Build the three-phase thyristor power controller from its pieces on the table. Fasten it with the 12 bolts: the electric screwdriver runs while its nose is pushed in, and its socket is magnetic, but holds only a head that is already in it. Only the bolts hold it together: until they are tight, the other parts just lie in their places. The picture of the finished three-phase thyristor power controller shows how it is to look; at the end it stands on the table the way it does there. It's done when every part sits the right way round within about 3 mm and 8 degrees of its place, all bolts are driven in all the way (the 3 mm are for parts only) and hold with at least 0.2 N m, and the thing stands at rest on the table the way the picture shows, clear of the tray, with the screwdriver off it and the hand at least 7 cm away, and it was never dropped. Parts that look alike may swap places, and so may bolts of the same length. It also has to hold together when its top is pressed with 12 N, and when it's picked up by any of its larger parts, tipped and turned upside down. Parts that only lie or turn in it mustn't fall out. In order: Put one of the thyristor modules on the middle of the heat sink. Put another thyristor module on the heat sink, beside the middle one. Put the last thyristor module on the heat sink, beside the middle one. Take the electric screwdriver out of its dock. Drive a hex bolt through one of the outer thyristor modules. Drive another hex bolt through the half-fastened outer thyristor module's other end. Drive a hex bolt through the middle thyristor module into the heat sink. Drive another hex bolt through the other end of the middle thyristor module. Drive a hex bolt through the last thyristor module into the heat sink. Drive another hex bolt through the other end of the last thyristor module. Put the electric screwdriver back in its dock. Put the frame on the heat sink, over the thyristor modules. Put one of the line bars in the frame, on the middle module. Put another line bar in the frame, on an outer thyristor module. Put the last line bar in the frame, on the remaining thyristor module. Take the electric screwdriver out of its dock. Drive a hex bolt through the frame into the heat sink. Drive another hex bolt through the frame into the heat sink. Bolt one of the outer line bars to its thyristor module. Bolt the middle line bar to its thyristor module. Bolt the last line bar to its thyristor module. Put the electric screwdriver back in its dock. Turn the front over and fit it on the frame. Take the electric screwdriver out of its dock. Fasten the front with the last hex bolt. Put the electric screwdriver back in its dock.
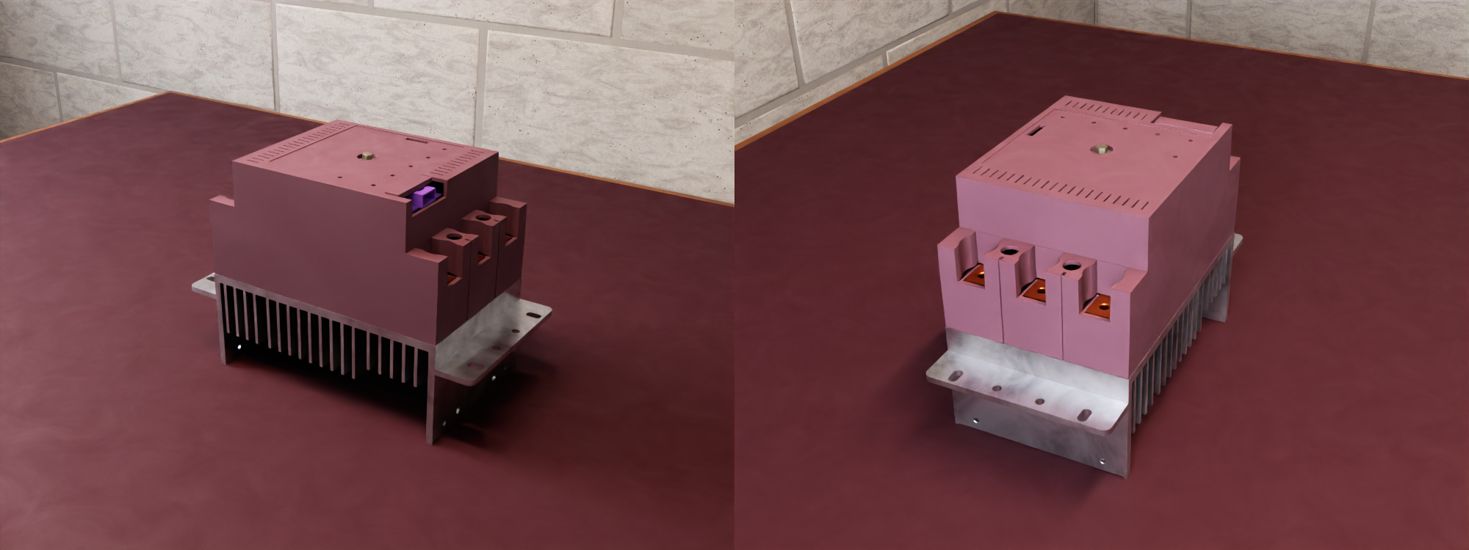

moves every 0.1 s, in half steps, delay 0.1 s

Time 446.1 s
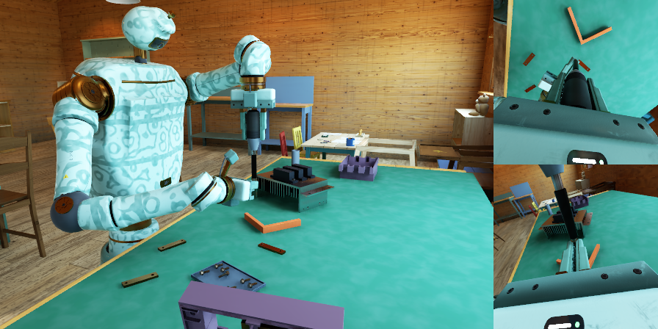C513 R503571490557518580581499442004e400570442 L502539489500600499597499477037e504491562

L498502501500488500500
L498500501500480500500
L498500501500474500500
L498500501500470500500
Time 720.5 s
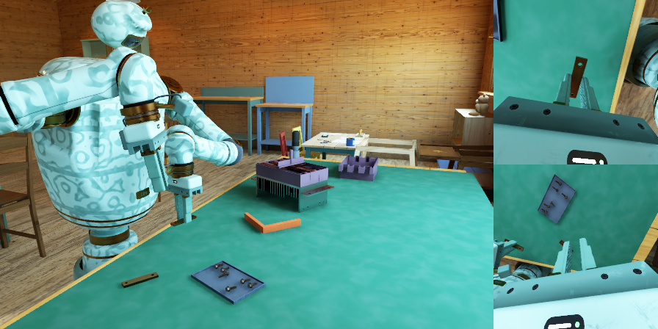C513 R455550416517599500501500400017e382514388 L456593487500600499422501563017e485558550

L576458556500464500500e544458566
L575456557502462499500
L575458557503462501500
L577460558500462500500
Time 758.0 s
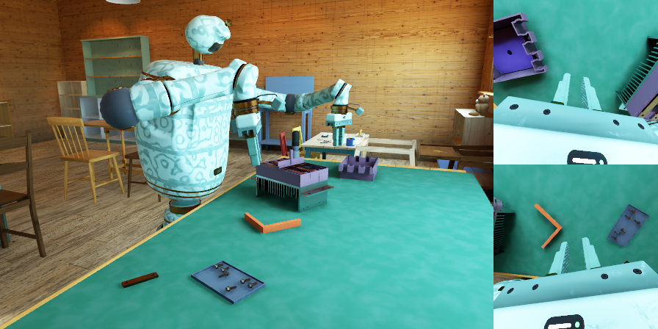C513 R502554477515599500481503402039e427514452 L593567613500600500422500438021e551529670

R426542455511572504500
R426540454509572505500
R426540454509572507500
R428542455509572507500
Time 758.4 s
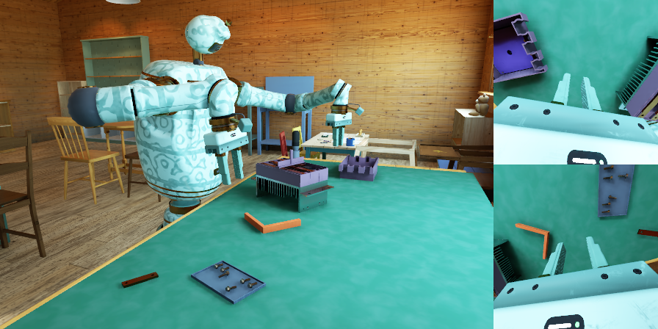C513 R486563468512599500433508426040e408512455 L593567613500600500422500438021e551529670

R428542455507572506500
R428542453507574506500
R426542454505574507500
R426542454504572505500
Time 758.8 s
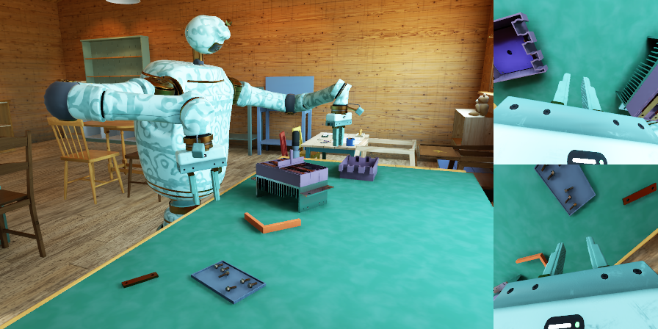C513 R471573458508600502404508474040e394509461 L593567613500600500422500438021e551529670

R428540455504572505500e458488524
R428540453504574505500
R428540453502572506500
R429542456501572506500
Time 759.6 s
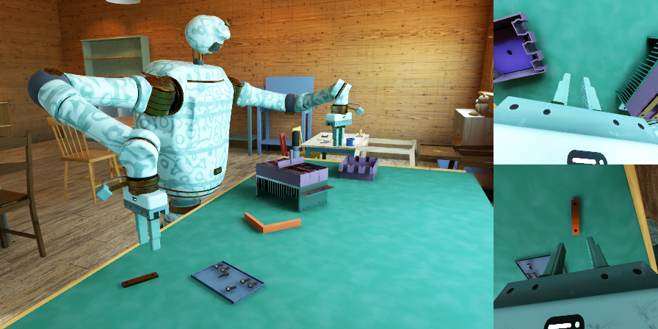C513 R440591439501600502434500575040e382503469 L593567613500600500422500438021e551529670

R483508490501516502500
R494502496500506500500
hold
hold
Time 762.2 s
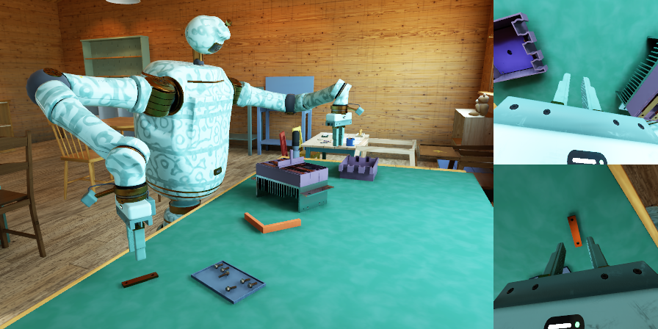C513 R436594436501600501446499584040e382503469 L593567613500600500422500438021e551529670

R497534499
R499544498
R498546496
R499540498
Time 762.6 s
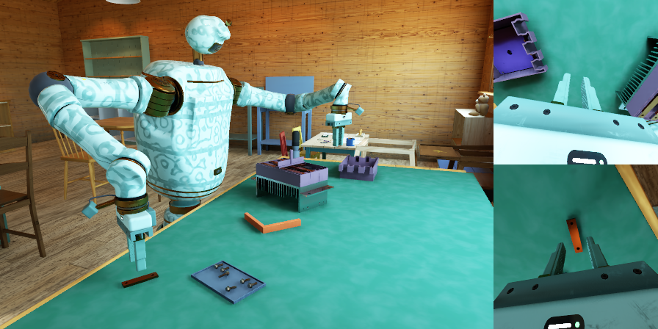C513 R435601435500600502446499584040e384505467 L593567613500600500422500438021e551529670

R497532499498500501500
R498522501
R500514500
R500508500
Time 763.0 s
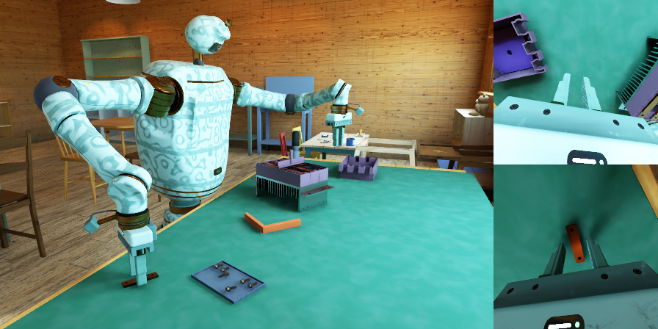C513 R435609435500600501446499584040e388507464 L593567613500600500422500438021e551529670

hold
hold
R501498502500500500460
hold
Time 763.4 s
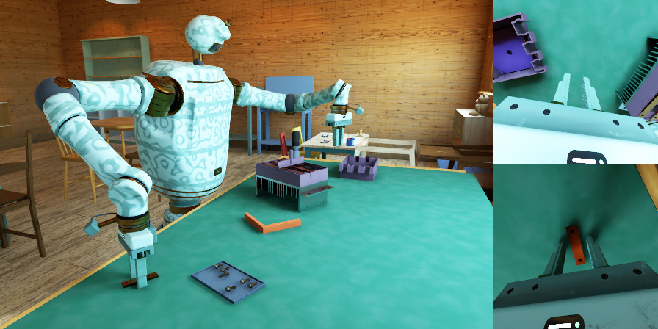C513 R435610435500600501446499584040e388508464 L593567613500600500422500438021e551529670

hold
hold
R498500501
hold
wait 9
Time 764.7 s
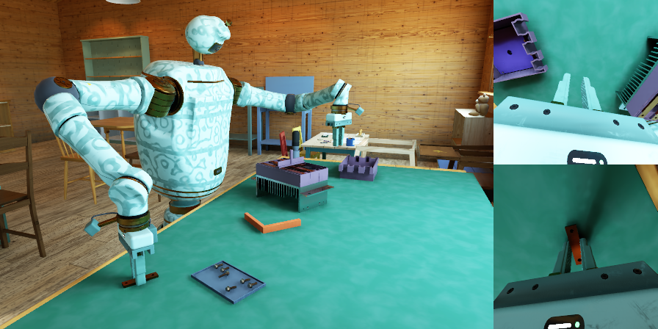C513 R435610435500600501446499584017e388508464 L593567613500600500422500438021e551529670

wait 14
R500494500
R500484500
R501470502500498500500
R503458503500496500500
R513452514500486500500e481494512
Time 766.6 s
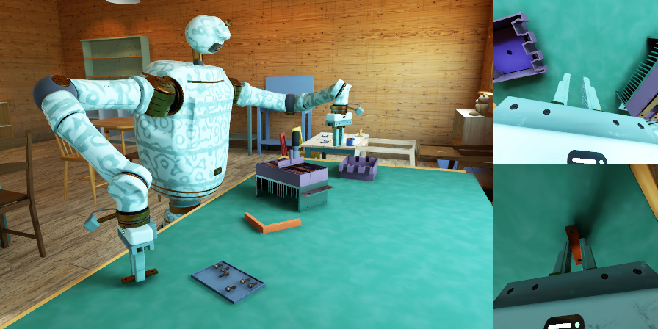C513 R435607435500600501445499584017e387506465 L593567613500600500422500438021e551529670

R525450528502472499500
R541454545502454499500
R553460558500440500500
R561464565500432500500
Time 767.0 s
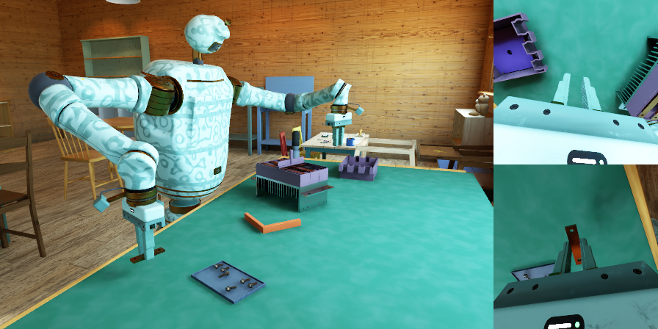C513 R441596441500600501429499570017e383505467 L593567613500600500422500438021e551528670

R562468569503428501500
R562468569502426499500
R561468567502426499500
R562468569502426499500
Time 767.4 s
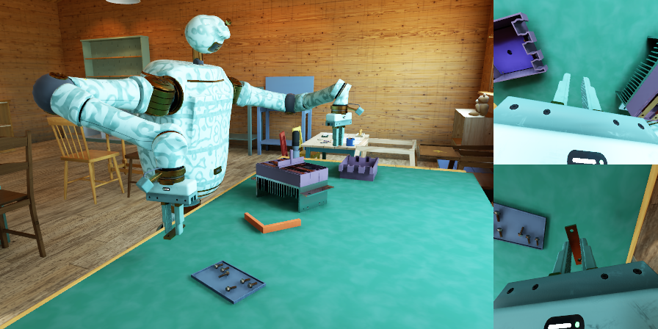C513 R454588456499600501402499522017e388506464 L593567613500600500422500438021e551528670

R562466569502426499500
R562466569502426499500
R565470570500426500500
R567468569500428500500
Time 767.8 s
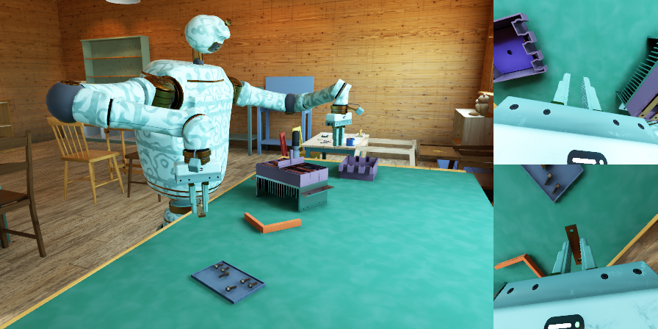C513 R468581471499600501406500465017e398511459 L593567613500600500422500438021e551528670

R567466569502428499500
R566466567502426499500e599518482
R563466566500426500500
R564468568500426500500
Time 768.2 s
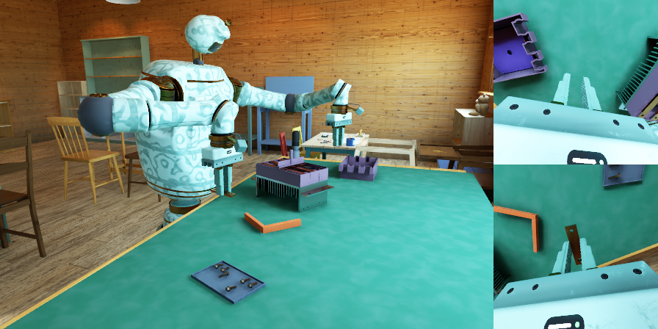C513 R483574486499600501441500420017e419517453 L593567613500600500422500438021e551529670

R563474571502426499500
R561480572502428499500
R561486572501428497500
R565494570501426497500
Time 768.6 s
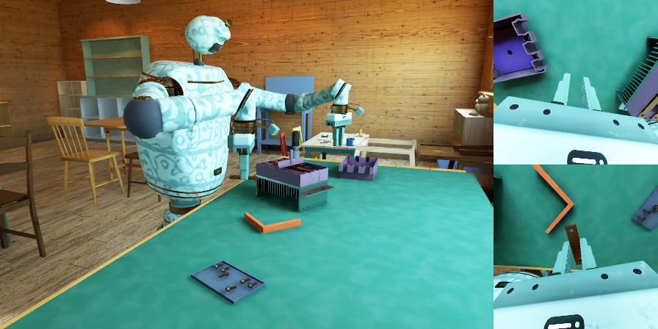C513 R497568501498600500494500400017e444519454 L593567613500600500422500438021e551529670

R568498571500426500500e601526544
R569500575500428500500
R570502577501428497500
R571500574501426497500
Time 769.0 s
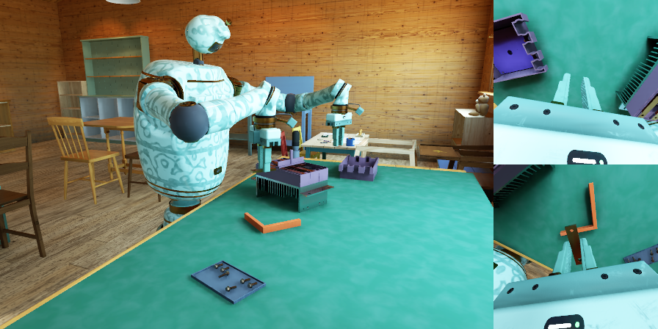C513 R513567517498600500549501413017e467523463 L593567613500600500422500438021e551528670

R570496572501426497500
R570496572501426497500e572528576
R570498572501428497500
R569500570501428497500
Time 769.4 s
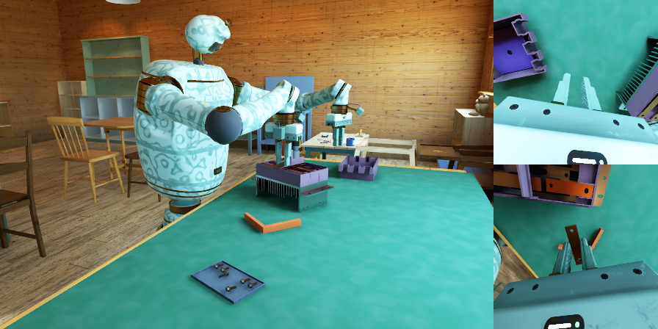C513 R529567533499600500589501454017e485528479 L593567613500600500422500438021e551529670

R565502570501428497500e549530590
R565502570501428497500e544522592
R567504569501426497500e540508594
R564506564500430496500e532500589
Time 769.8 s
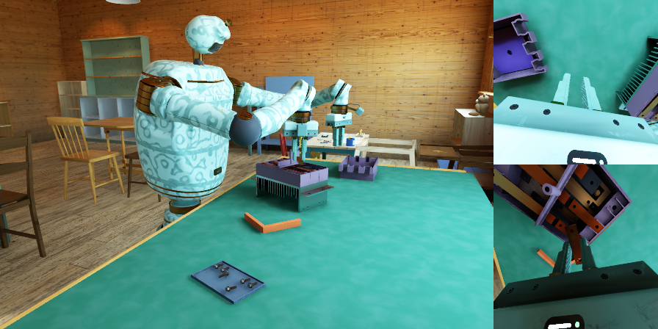C513 R544567549499600500600501510017e498532499 L593567613500600500422500438021e551529670

R558510558500436496500
R540516544501448497500e513506566
R524522527499464498500e507504536
R513520510501482497500
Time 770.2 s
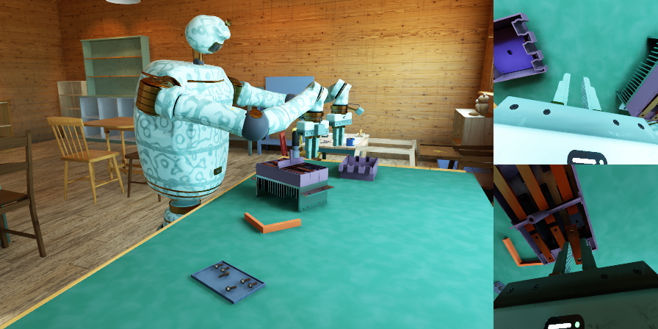C513 R557569562499600500583501556017e503532518 L593567613500600500422500438021e551529670

R504514500501494497500
hold
R499502498
hold
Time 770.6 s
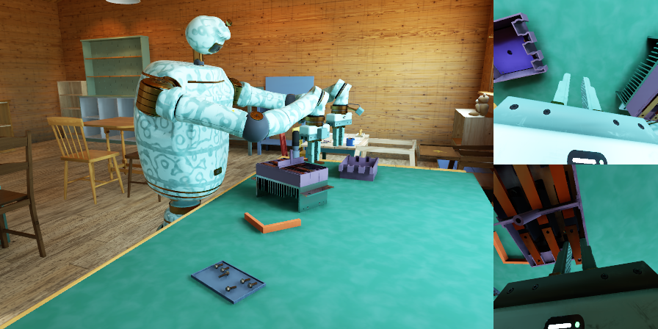C513 R558572564500600500578500563017e504534520 L593567613500600500422500438021e551529670

hold
hold
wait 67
R500500500
R498506501
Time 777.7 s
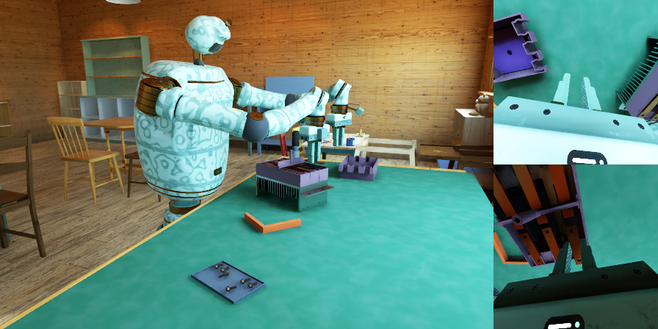C513 R559573564500600500578500563017e503534520 L593567613500600500422500438021e551529670

R497512499
R497516499
R496514500502500499500
R496510502
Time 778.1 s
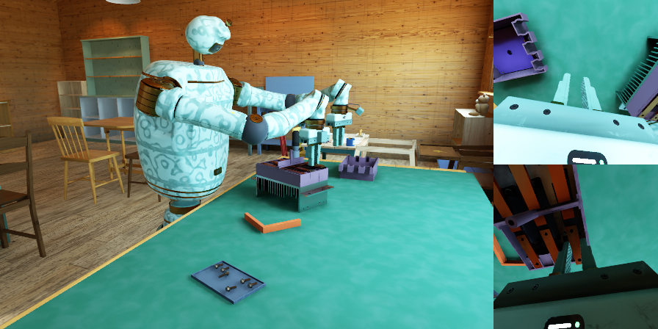C513 R558576564500600500578500563017e503536520 L593567613500600500422500438021e551529670

R498506501
hold
R500500500
R501500502
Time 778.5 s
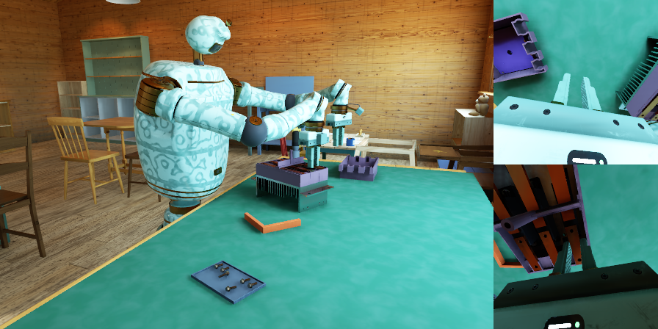C513 R558577564501600501578499563017e502537519 L593567613500600500422500438021e551529670

R501500502
R498500501
hold
R497500499
hold
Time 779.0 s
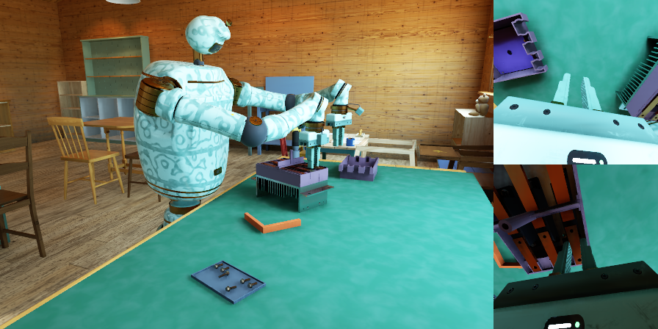C513 R558578564501600501578499563017e502538520 L593567613500600500422500438021e551529670

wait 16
R498500501
R498502501
R500502500
R500502500
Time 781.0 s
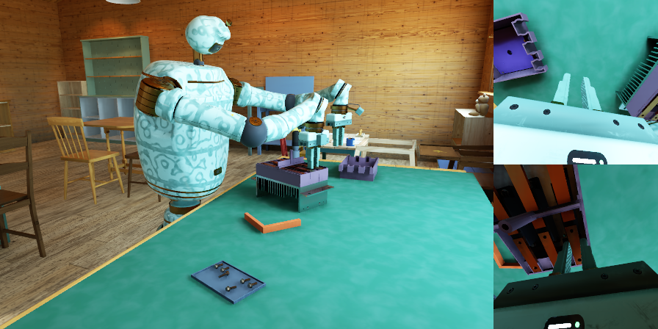C513 R558578564501600501578499563017e502538520 L593567613500600500422500438021e551529670

R500502500
R499502498
hold
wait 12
R500502500501502502514
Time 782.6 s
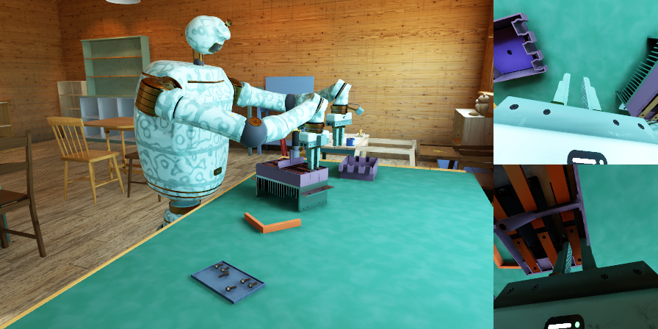C513 R558578564501600501578499563017e502538520 L593567613500600500422500438021e551529670

R500502500501502502504
R499504498500500500500
hold
R498496501
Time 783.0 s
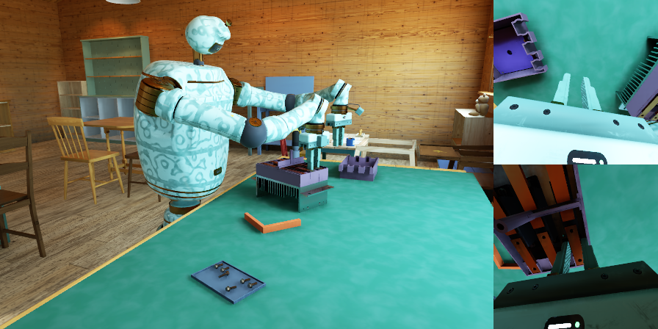C513 R558579563501600501578499563021e502538520 L593567613500600500422500438021e551529670

R498490501
R498484501
R498474501
R498464501
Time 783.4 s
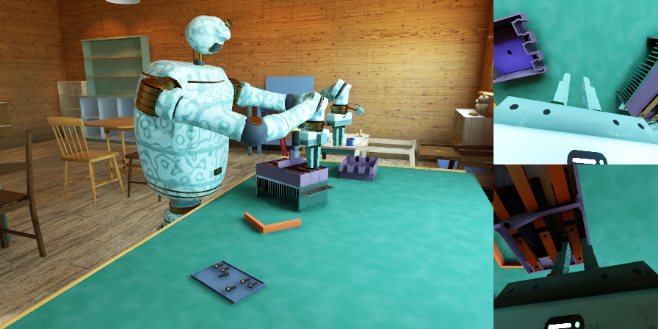C513 R558577564501600501578499563021e502537519 L593567613500600500422500438021e551529670

R498460501
R499464498
R500474500
R500486500
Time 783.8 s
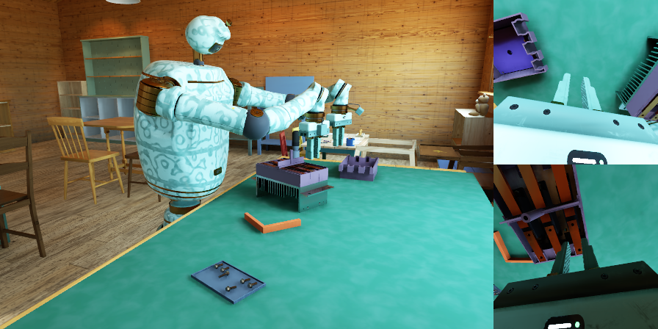C513 R558569564501600501578499563021e504532518 L593567613500600500422500438021e551529670

hold
hold
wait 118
L497498503500496500540
L494492511500488500540
